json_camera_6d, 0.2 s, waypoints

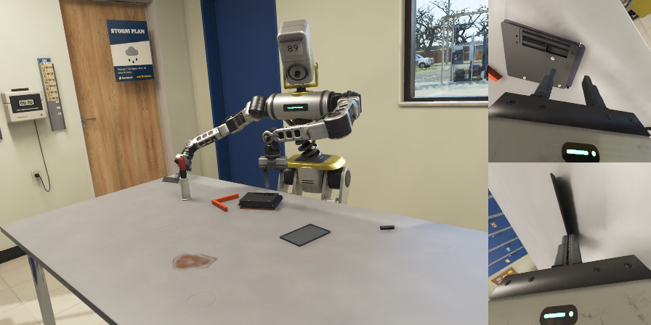R -371 84 2082, -32 85 -42, 44 52 73, 1. L 127 95 1571, 7 97 23, 96 0 -29, 51. Base. Camera 549, -9 -97 -23
{"right": {"position": [-0.371, 0.084, 2.082], "rotation": [-0.841, -0.051, 0.539, 0.438, 0.521, 0.733], "gripper": 0.001}, "left": {"position": [0.127, 0.095, 1.571], "rotation": [0.285, -0.242, 0.927, 0.956, 0.001, -0.294], "gripper": 0.051}, "base": [0.000, 0.000, 0.000]}

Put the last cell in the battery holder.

{"right": {"position": [-0.371, 0.084, 2.082], "rotation": [-0.841, -0.052, 0.538, 0.438, 0.519, 0.734], "gripper": 0.000}, "left": {"position": [0.166, 0.102, 1.535], "rotation": [0.261, -0.244, 0.934, 0.962, -0.014, -0.273], "gripper": 0.051}, "base": [0.000, 0.000, 0.000]}
